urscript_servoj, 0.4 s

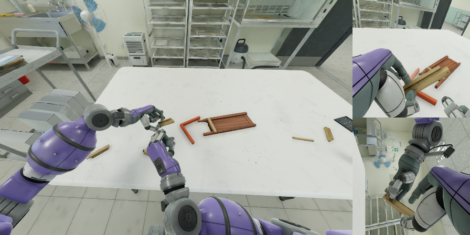R joints 32 23 -75 131 -72 -64 18, 377 34 951, 92 -23 -31, 36 76 54, 16, tips 15 25 125, 15 69 126, 7 43 74, -10 40 66. L joints 44 44 -28 118 70 -52 34, 448 55 919, -19 -69 -70, -95 31 -4, 2, tips 17 -34 106, 18 -57 108, 6 -45 63, -10 -43 56. Torso joints 429. Base. Head 0 50. Camera 164 0 1307, 64 0 -77, 0 -100 0
servoj([0.5664, 0.3941, -1.3021, 2.2788, -1.2587, -1.1134, 0.3114]) # right
rq_move(212) # right
set_thumb([0.015, 0.025, 0.125]) # right
set_index([0.015, 0.069, 0.126]) # right
set_middle([0.007, 0.043, 0.074]) # right
set_ring([-0.010, 0.040, 0.066]) # right
servoj([0.7698, 0.7600, -0.4921, 2.0544, 1.2239, -0.9162, 0.5864]) # left
rq_move(249) # left
set_thumb([0.017, -0.034, 0.106]) # left
set_index([0.018, -0.057, 0.108]) # left
set_middle([0.006, -0.045, 0.063]) # left
set_ring([-0.010, -0.043, 0.056]) # left
set_torso([0.429])
set_base([0.000, 0.000, 0.0000])
set_head([-0.0001, 0.8732])

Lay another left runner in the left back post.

servoj([0.5984, 0.3720, -1.3180, 2.1174, -1.5467, -1.0619, 0.6835]) # right
rq_move(255) # left
set_thumb([0.018, -0.038, 0.104]) # left
set_index([0.020, -0.050, 0.104]) # left
set_middle([0.006, -0.044, 0.063]) # left
set_base([0.000, 0.000, -0.0004])
